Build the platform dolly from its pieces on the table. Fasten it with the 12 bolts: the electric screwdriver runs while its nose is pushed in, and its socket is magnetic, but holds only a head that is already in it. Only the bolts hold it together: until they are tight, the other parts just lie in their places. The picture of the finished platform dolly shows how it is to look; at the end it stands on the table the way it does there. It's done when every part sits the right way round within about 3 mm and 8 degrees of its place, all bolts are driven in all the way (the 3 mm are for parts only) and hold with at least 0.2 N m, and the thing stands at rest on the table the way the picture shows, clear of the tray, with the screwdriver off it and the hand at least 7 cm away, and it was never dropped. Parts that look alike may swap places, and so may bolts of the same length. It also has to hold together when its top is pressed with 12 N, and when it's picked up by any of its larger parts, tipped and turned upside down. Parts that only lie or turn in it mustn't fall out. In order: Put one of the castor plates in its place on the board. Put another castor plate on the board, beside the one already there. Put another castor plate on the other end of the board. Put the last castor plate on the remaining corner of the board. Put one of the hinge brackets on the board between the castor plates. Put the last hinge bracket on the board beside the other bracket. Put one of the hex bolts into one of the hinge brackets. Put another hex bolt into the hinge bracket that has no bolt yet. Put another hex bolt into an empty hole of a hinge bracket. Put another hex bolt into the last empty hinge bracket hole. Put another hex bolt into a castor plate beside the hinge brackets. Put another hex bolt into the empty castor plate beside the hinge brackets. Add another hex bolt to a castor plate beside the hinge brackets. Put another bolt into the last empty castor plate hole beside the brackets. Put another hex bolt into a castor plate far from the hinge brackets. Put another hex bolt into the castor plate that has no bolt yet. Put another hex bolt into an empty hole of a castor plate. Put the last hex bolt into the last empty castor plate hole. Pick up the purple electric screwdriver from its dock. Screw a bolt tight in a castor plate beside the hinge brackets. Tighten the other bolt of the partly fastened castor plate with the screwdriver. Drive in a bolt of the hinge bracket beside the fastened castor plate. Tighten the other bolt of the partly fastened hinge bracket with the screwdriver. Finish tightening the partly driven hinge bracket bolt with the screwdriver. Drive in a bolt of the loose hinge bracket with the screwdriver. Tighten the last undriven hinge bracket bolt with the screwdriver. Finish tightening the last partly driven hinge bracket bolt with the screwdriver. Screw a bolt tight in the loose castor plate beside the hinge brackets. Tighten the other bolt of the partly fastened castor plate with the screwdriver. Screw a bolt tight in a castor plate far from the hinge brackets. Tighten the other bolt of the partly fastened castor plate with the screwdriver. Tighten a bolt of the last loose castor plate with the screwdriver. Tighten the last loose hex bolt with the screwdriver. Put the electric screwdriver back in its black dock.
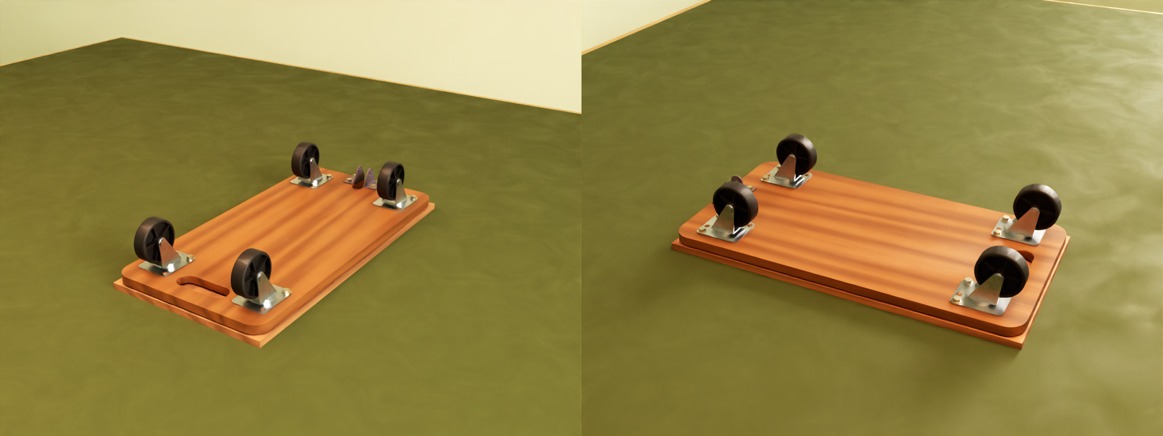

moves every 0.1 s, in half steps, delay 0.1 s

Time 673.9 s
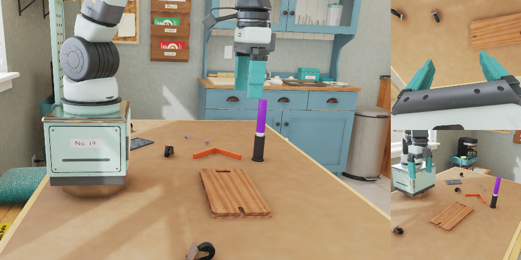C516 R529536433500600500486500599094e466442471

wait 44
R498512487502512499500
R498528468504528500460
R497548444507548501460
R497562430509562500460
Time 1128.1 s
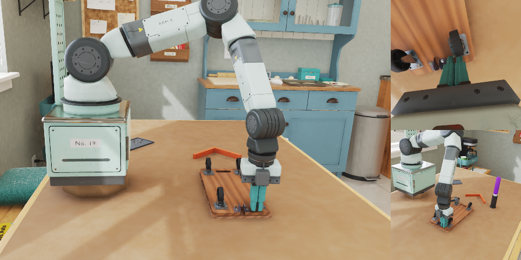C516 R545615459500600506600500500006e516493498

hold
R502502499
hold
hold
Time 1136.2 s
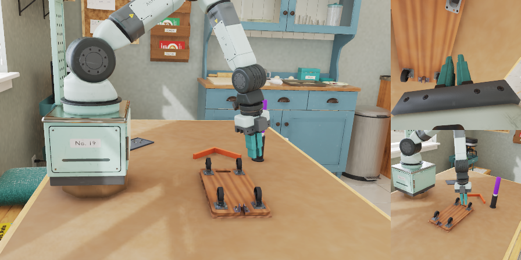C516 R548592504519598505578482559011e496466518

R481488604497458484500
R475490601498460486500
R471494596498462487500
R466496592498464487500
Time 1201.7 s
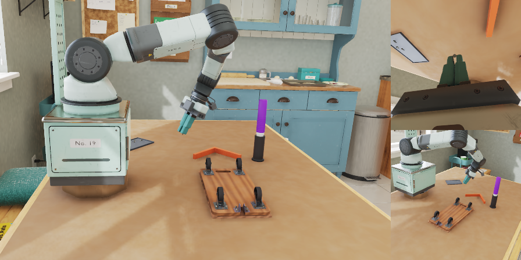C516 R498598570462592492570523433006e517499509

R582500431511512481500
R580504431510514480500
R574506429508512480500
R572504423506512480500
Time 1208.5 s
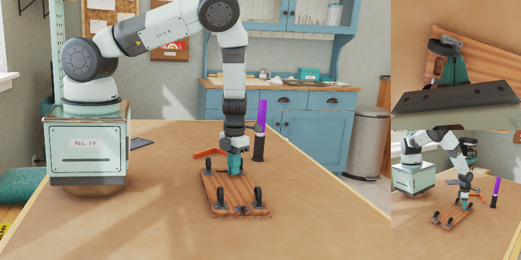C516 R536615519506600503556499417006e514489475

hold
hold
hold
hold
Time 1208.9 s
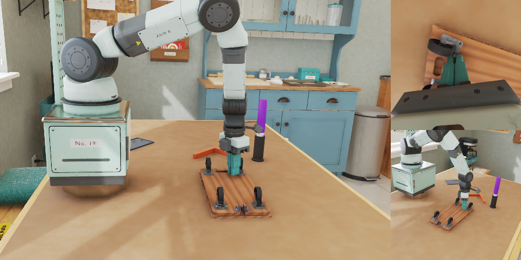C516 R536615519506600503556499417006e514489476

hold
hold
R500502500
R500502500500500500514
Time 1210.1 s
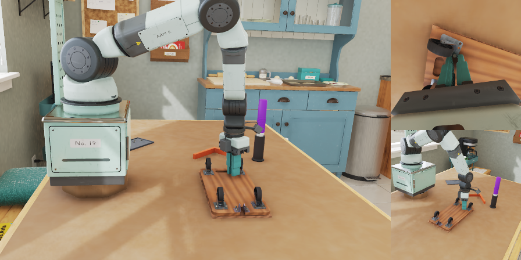C516 R536615519506600503556499417011e514489476

hold
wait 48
R498498501
R498492501
R498480501
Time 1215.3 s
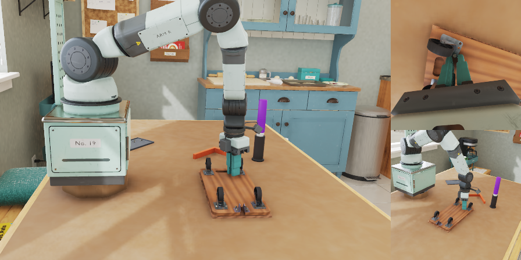C516 R536615519506600503556499417011e513488476

R495464503501500502500
R493450512502500504500
R490442538504500509500
R486444567507500514500
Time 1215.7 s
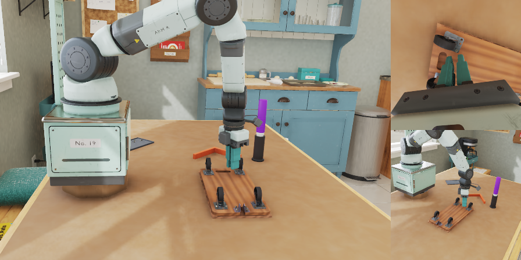C516 R535605523503600504556502417011e510483474

R479458586507500519500
R470468599506500522500
R464478604504500522500
R459484604502498523500
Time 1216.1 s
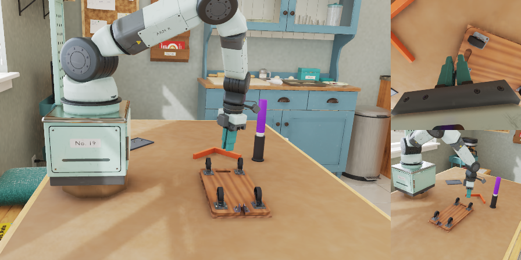C516 R529598542488599508555514417011e513486480

R451488601501498524500
R446492595499500525500
R443494589496500524500
R438492588495498522500
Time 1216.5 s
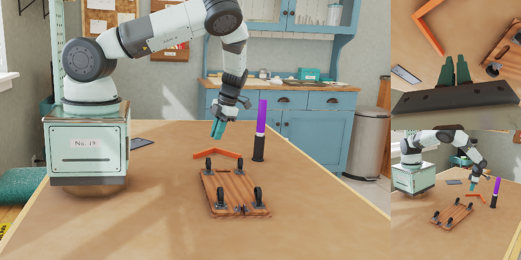C516 R518595563470595507552522418011e517494493

R433492588493498523500e509540573
R432494584491498522500
R427498579488498521500
R423502575485498520500
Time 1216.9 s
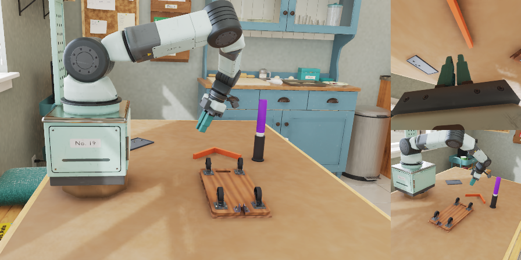C516 R503594581455590500550525417011e517502510

R417506573484496521500
R415506572483496519500
R415504563482496518500
R415504554481496516500
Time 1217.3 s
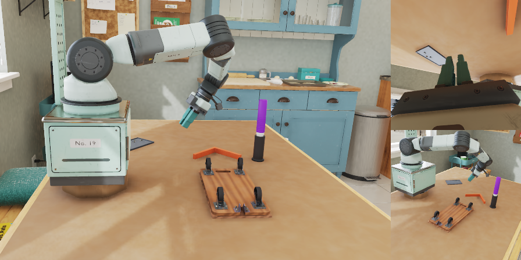C516 R485595595443581488549521415011e513510530

R412508549478494515500
R411514545477494513500
R407518542477494513500
R409524537477494511500
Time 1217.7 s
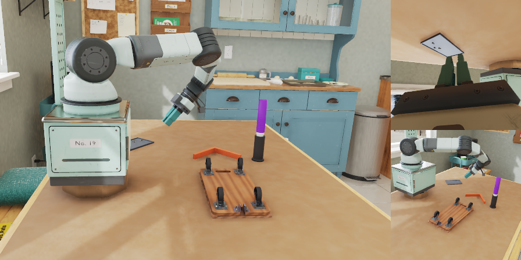C516 R468597604437573474550513415011e503520548

R411532532478492509500
R413540526478492506500
R432542520482494504500
R457534512488498503500
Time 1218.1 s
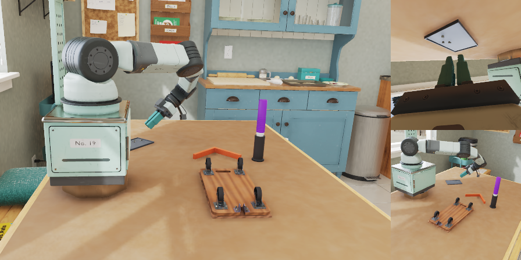C516 R449605611435563458555501416011e489531562

R480520505
hold
R500500500
hold
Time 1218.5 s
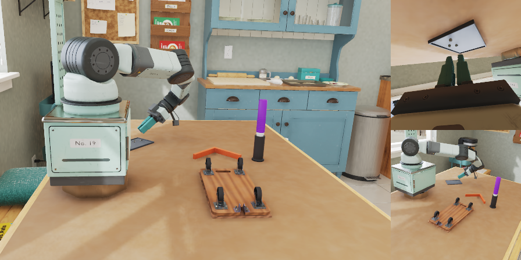C516 R446608612434562457555500416011e486534564

hold
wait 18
R500508500
R499516503
R497526504
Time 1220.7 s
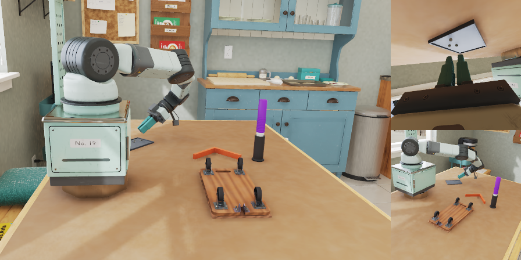C516 R446609612434562457555500416011e485535564

R496532506
R497528504
R498520501
R500512500
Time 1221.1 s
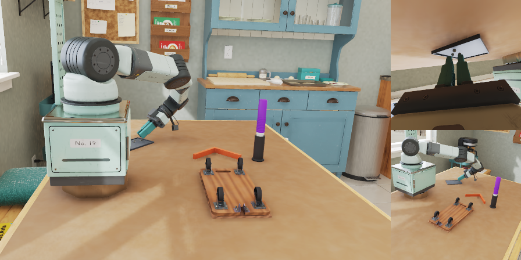C516 R446614613434562457555500416011e483540566

R500508500
R500506500
hold
R498502501
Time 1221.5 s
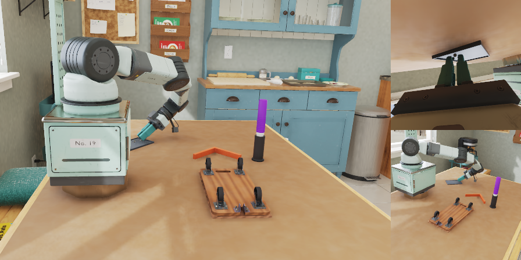C516 R446616612434562457555500416011e482541566

R498502501500500500489
R500500500
hold
hold
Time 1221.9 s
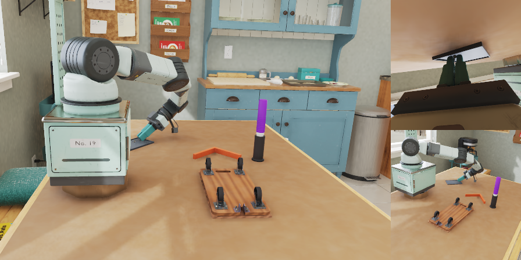C516 R446616613434562457555500416006e482541566

hold
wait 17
R500496500
R504482500499500498500
R513462498496506495500
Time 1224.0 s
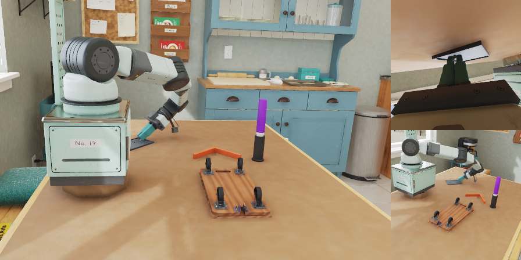C516 R446614613435562457554499416006e482540566

R530446492491516491500
R549438487485530483500
R571446481479542475500e562430450
R586456476475552470500
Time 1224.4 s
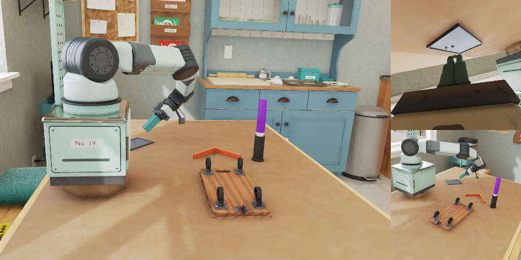C516 R455603610434566463536485408006e493527559

R593464473472558469500
R590468470470562470500
R589474468469564473500
R594480466469566473500
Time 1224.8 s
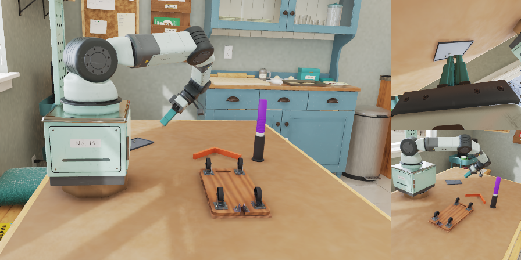C516 R475596604437574478487462409006e503512547

R595484461467566474500
R595484457467568474500
R595486452468572475500
R591488449469572477500
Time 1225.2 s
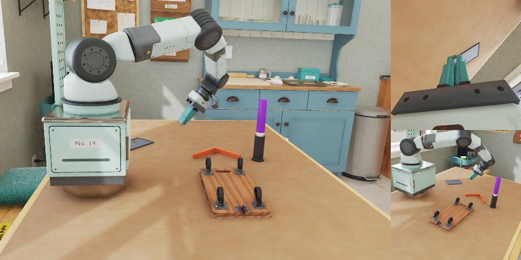C516 R497593593445583492434450444006e507499536

R584492444471572481500
R582492436471574481500
R576494432472574483500
R575494430472576483500
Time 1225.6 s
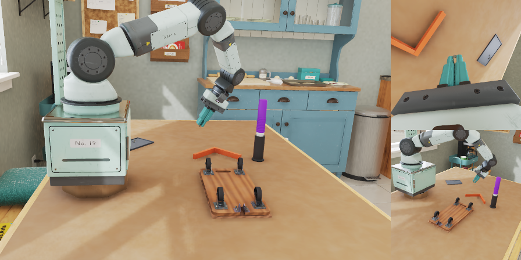C516 R514591580455589501411455499006e507489527

R570498429473576484500
R566502424473574486500
R560506418476576487500
R560506413476576487500
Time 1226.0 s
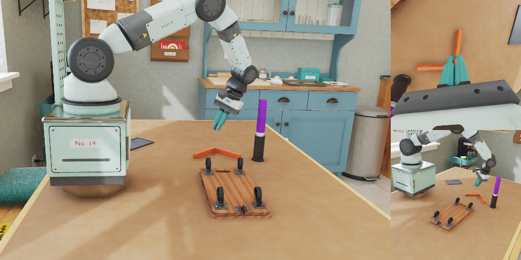C516 R527592565465594506419467549006e506480520

R559506414479576488500
R554510414479576488500
R550512414480578490500
R546516411481580489500
